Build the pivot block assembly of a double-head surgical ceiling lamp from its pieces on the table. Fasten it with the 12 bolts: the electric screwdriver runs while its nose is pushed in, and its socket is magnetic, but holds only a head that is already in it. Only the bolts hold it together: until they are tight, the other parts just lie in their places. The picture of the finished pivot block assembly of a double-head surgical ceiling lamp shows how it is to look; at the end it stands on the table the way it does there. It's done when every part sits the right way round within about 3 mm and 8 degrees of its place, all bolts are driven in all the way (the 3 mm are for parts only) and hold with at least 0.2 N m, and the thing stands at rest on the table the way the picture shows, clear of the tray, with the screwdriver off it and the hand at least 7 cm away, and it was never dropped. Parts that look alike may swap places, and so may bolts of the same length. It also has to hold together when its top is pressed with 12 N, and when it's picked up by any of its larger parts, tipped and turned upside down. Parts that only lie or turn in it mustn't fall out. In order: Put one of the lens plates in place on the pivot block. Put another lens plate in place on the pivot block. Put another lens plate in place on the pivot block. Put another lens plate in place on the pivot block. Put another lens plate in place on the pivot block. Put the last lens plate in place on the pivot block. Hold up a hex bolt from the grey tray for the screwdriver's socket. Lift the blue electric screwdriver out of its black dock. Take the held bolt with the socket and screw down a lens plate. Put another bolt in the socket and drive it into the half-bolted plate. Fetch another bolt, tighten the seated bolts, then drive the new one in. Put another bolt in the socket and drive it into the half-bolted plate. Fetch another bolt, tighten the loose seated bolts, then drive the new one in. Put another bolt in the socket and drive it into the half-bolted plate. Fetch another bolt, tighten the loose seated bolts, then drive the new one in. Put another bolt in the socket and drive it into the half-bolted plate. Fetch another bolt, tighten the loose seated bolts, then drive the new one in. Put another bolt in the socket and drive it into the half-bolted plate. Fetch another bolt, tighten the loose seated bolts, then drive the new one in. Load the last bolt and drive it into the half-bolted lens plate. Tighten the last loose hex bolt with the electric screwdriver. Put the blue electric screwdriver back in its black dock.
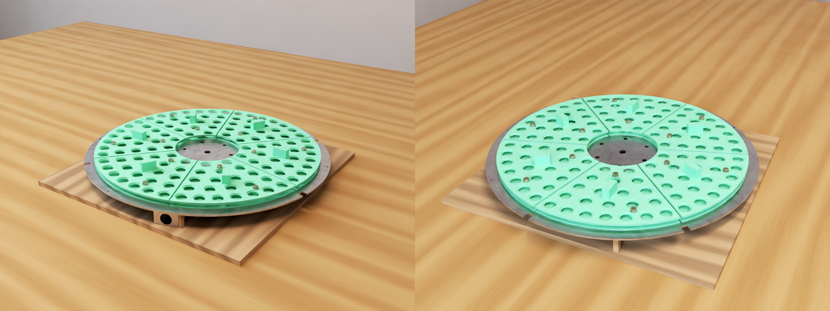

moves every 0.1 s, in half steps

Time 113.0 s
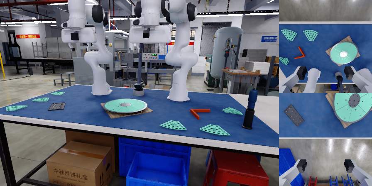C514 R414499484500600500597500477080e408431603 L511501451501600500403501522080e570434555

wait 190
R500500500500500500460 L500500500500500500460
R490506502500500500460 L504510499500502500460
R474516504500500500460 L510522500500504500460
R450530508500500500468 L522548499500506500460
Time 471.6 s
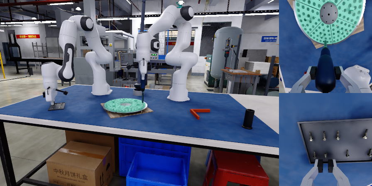C514 R343592525500600500529500404010e386448570 L504543514501600500497500600036e576431587

R500510500 L500502500
R500508500
R498506500 L500502500
R500504500
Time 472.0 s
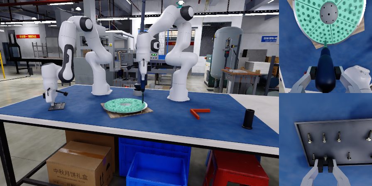C514 R343594525500600500529500404010e385449569 L505544514501600500497500600036e576431586

hold
hold
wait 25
R500500500500500500503
R500500500500500500503 L500500500
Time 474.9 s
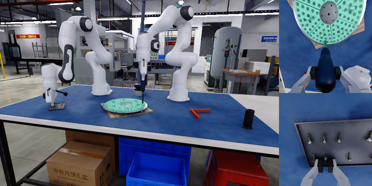C514 R343594525500600500529500404012e385450568 L504544514501600500497500600036e576431586

R500502500500500500495 L500502500
R502502500 L500502500
R502502501 L500502502
R504500501 L500504502
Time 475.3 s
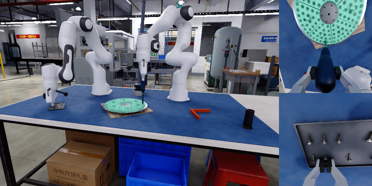C514 R343595525500600500529500404004e385450568 L505545514501600500497501600036e576431586

hold
R502500500 L500502500
hold
L500502500
R500502500500500500495
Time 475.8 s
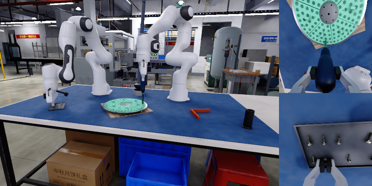C514 R344595525500600499529499404004e385450568 L504545514501600500497500600036e576431586

hold
hold
hold
hold
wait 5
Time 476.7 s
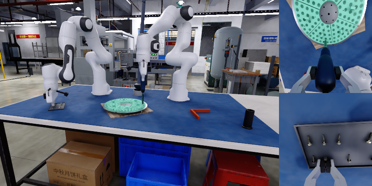C514 R344595525500600500529500404002e385450568 L504545514501600500497500600036e576431586

hold
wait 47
R500498500
R500486500
R502470500 L500504500
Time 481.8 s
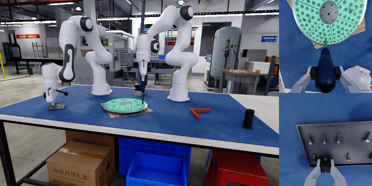C514 R344593525500600499529499404002e386449569 L504545514501600500497500600036e576431586

R514460497501500494500 L500506500
R527460493505500486500 L500506500
R546462487509500477500 L500506502
R562464483511500469500
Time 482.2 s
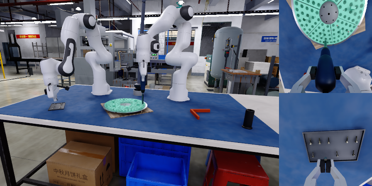C514 R349585523509600502529500404002e389444575 L504546514501600500497500600036e575431585

R573470480512500464500 L500506502
R575478478511502462500 L502506500
R577484477511502460500
R575488478511502460500 L500506500
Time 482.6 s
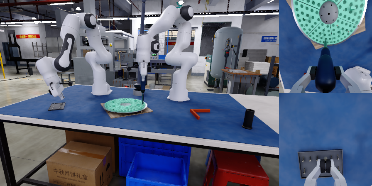C514 R367580518538592510528499404002e390443577 L505546514501600500497500600036e575431585

R575488478513500460500
R574488476513500462500
R574486476511502462500 L502506500
R574486476511502460500
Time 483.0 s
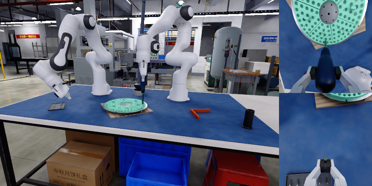C514 R383577513561577518527500404002e389446572 L505546514501600500497500600036e575431585

R572486476511502460500
R572488476511502460500 L500506502
R572488476511502460500
R574488476511502460500
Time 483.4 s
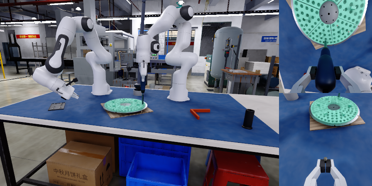C514 R396575508578559522527500404002e386451566 L505546515501600499497501600036e575431585

R574486476511502460500
R572486476511502462500
R567488480510502465500
R560490483508502467500
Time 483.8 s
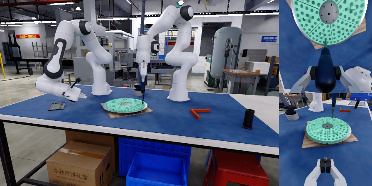C514 R413572503591532525526500404002e383458560 L505546515501600499497501600036e575431585

R550492494508502473500
R542492502505502480500
R529494507503502487500
R518498506502500491500
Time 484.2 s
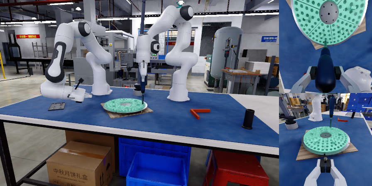C514 R421570503595519525526500403002e382462557 L505546514501600499497501600036e575431585

R509500502
R502500500501500498500
hold
hold
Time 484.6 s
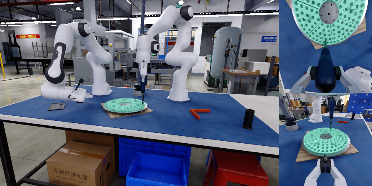C514 R422570503595517525526500403002e382463556 L504546515501600499497501600036e575431585

hold
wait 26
L500500500
L500492500
L500480500
